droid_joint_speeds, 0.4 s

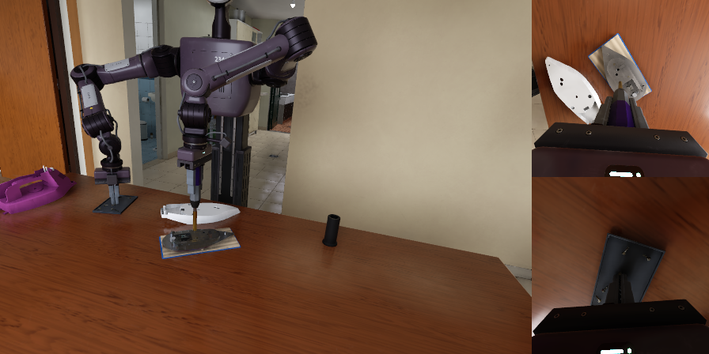R joints 58 61 -94 107 -62 -24 93, 362 -264 15, 0 0 -100, -61 79 0, 2. L joints 108 25 -125 101 -60 11 73, 471 115 173, 0 0 -100, 100 -1 0, 29. Torso joints 772. Base. Camera 1191 495 493, -92 -22 -32, -26 96 8

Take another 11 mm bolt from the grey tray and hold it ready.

[0.05, 0.05, 0.05, 0.10, -0.11, 0.02, 0.07, 1.00, -0.01, 0.00, 0.00, 0.00, 0.01, -0.01, 0.00, 1.00, 0.000, 0.000, 0.000, 0.000]
